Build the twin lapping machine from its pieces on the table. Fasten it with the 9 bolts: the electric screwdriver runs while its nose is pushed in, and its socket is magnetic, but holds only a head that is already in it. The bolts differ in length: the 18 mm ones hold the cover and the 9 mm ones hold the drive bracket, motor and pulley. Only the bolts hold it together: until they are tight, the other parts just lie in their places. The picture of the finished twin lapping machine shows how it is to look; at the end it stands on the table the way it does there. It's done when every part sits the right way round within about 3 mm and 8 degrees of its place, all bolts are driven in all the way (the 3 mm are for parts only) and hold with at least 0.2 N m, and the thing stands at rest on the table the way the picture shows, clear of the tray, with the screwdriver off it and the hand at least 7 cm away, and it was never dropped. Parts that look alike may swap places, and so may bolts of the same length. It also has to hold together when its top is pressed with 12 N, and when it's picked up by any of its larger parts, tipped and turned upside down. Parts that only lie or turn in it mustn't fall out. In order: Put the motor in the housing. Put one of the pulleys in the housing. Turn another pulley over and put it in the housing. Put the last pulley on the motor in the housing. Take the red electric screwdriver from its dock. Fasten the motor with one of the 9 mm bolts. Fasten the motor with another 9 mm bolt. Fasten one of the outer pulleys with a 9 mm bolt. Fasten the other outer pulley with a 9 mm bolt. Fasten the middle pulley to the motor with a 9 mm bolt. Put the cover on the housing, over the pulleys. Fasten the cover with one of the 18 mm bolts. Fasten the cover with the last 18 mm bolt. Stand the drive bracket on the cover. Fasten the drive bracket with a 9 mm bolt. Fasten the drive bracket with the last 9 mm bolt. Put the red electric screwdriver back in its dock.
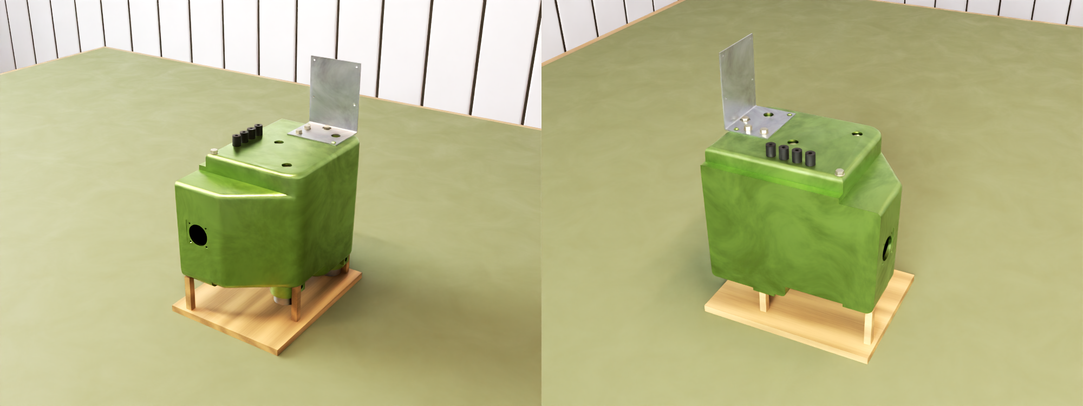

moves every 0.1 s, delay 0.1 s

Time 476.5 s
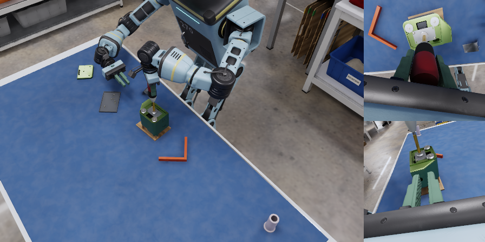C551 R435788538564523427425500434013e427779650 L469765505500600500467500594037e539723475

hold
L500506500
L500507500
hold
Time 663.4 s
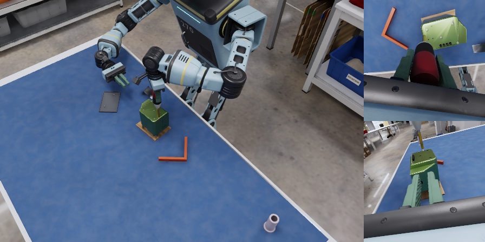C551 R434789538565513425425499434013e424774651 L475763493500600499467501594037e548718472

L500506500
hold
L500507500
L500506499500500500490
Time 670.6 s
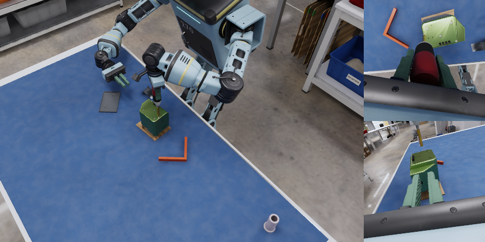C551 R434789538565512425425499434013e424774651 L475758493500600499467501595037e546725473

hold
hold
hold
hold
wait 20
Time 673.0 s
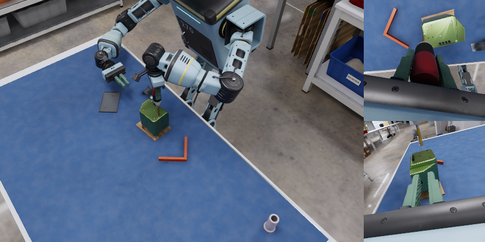C551 R434789538565513425425499434013e424774651 L475758493500600499467501595037e546725473

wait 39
R500499500
R500496500 L500496501e501494500
R500492500 L500493501
R500486500 L500491500e501488500
R501483501 L500491500
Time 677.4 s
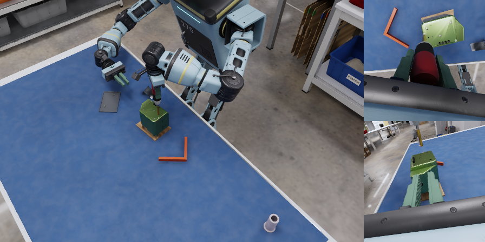C551 R434787538565513425425499434013e424774651 L475757493500600499467501595037e546724473

R501482501 L500490500e501488500
R500485500 L500492500
R500489500 L500495499e501492500
R500495500
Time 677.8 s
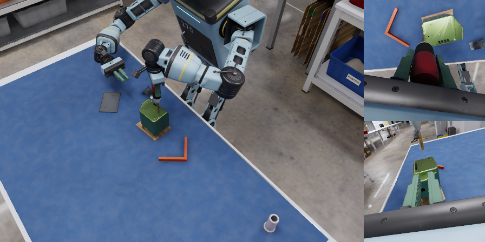C551 R434780538565513425425499434013e422771652 L475754493500600499467501595037e547719473

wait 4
R500500500
hold
B500502500
B499506500
B497511500
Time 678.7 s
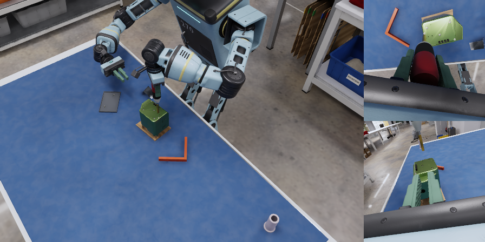C551 R434779538565512425425500434013e422770652 L475754493500600499467501595037e547718473

B496517500
B495522500
B494526500
B492530500
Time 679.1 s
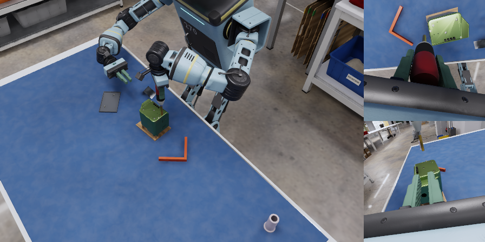C551 R440779534565512425425499434013e427770648 L480753489500600499467501595037e552718469

B492533500
L501498500 B492535500
B491536500
B491537500
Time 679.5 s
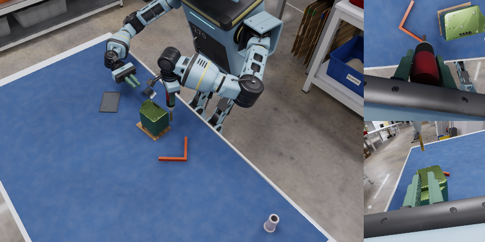C551 R451779525565513425425499434013e438770639 L492753480500600499467501595037e564718460

B492536500
B492534500
B492531500
B493527500
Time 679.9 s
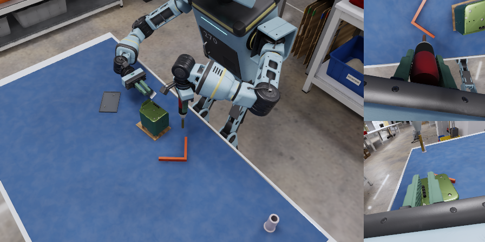C551 R464779515565513425425499434013e451770630 L505753470500600499467501595037e576718450

B495523500
R499500501 B496519500
B497514500
B498508500
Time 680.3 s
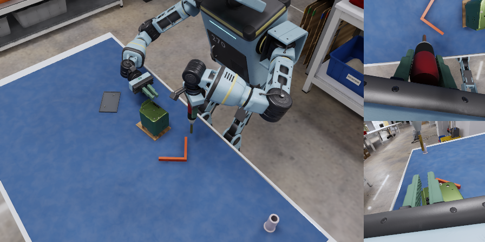C551 R472779509565513425425499434013e459770623 L513753463500600499467501595037e585718444

hold
hold
hold
hold
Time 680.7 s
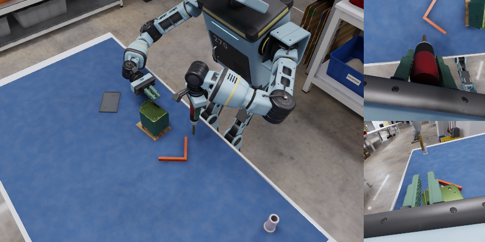C551 R474779508565513425425499434013e461770622 L515753462500600499467501595037e586718442

hold
hold
hold
hold
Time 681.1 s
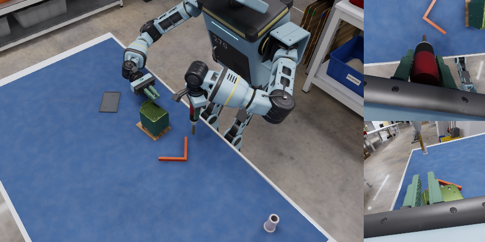C551 R474779508565513425425499434013e461770622 L515753462500600499467501595037e586718442

hold
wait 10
R500500501501500501505
R500501503502500503500
R500502505504500505506
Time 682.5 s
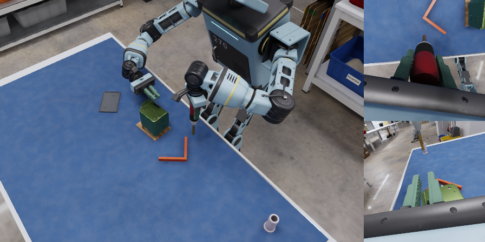C551 R474779508565514425425499434018e461770622 L515753462500600499467501595037e586718442

R500503509508499509500
R500503512510499512504
R500504513512499514500
R500505514513498515505
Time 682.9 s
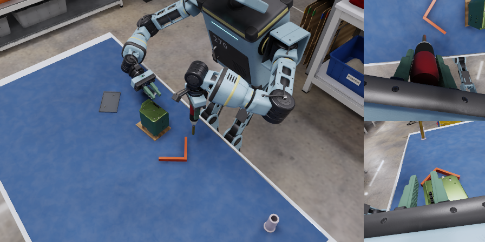C551 R474781512562532429426496433023e457764625 L514753462500600499467501595037e586718442

R499504515513498515500
R499505515512498514505
R499505515512499514500
R499504515513499515504
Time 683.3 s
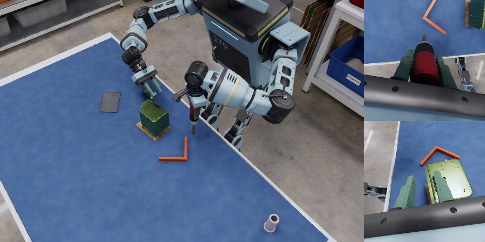C551 R473782518554557438429493430033e452754628 L515753462500600499467501595037e586718442

R499503515513498515500
R499503515513498515505
R498503515513498515500
R498502516512498515505
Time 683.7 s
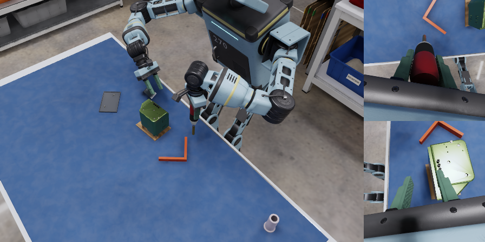C551 R473784524540578452432490427042e449745628 L515753462500600499467501595037e586718442

R499503516512498514500
R498503517512499514504
R498502516512499514500
R497501516512499514505e497484489
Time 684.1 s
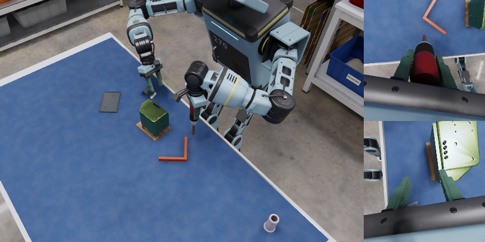C551 R472785531522592468436489424051e448739626 L515753462500600499467501595037e586718442

R497500517513499515500
R497500517513498515504
R498500516512498514500
R497501516512499514505
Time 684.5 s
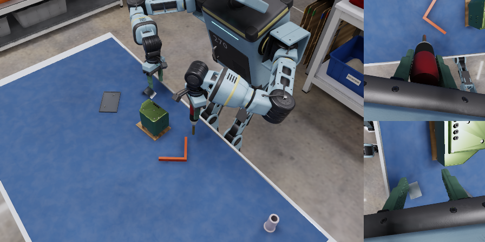C551 R470785538502599485440489421060e447733621 L515753462500600499467501595037e586718442

R498505516512499514500
R498511515512499514503
R497518515513498515500
R497525515513498515503
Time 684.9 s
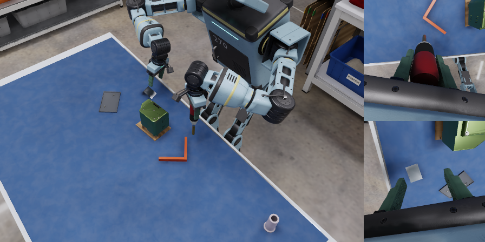C551 R469788545481598503443491418068e447731614 L515753462500600499467501595037e586718442

R497529516512499515500
R497531515512499514500e505507476
R498531514513499514500e506499469
R498530513513498515500e508495464
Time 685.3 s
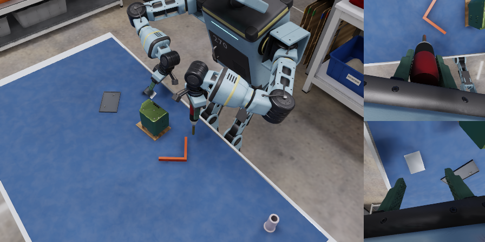C551 R468801551460589520447495416071e448734605 L514753462500600499467501595037e586718442

R497530513512498515500
R496530514512499514500e512515471
R498529514511499513500
R499523511509499511500
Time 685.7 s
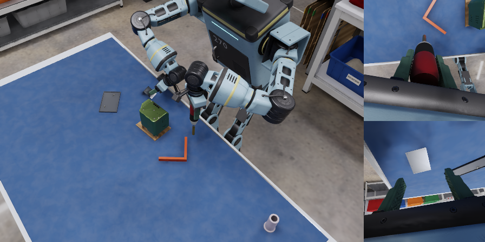C551 R466814557441573534449499414071e453736591 L515754462500600499467501595037e586718442

R500516508506499508500
R500509504504499505500
R500503502
hold
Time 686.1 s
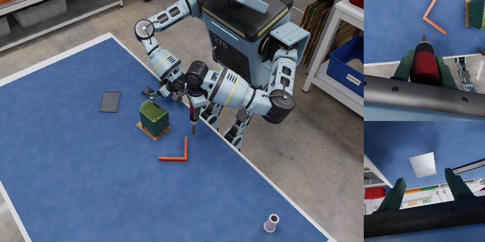C551 R466820560433564539451501413071e457743585 L515753462500600499467501595037e586718442

hold
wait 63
R499501501
R496505503500501500500
R492509505
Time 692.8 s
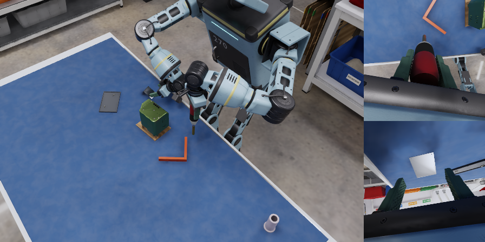C551 R466820560433564538451501413071e457743585 L515753462500600499467501595037e586718442

R487514507
R484515509500500500492
R486513508
R490510506499500500490
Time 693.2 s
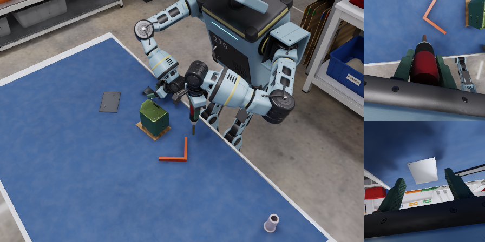C551 R461825563434564539450501414071e456745588 L515753462500600499467501595037e586718442

R494507504
R496504502500500500500
R498502501
hold
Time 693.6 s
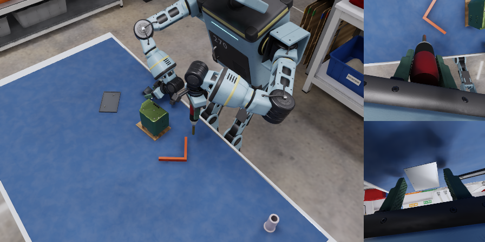C551 R458828564434564539450501414062e455745590 L515753462500600499467501595037e586718442

hold
hold
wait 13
R500500500500500500460
R500500500500500500460
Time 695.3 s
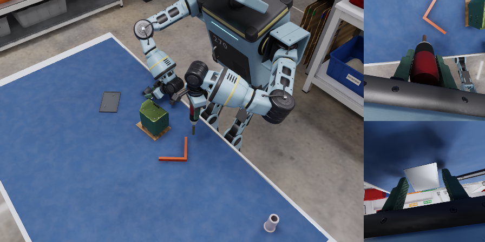C551 R458829565434564539450501414061e455746590 L515753462500600499467501595037e586718442

R500500500500500500460
R500500500500500500490
R500500500500500500490
R500500501500500500490
hold
hold
R500500500
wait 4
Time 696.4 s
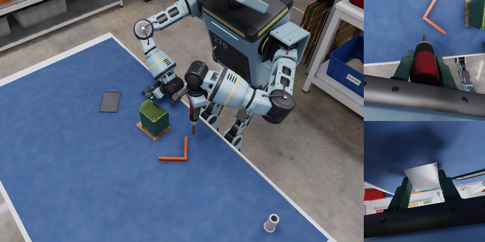C551 R458829565434564539450501414047e455746590 L515753462500600499467501595037e586718442

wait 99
R500497500
R500493500
R499487500499500499500
R499482501497501498500
R500483501494501495500
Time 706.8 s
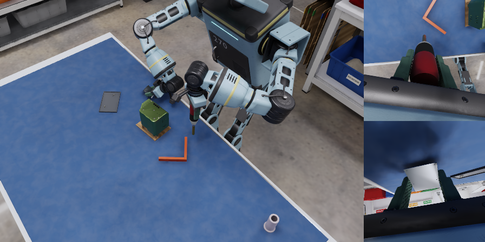C551 R458826565434564539450501414047e454744591 L515753462500600499467501595037e586718442

R500487502492502491500
R499490502489503489500
R499492501487503488500
R500494502487502487500
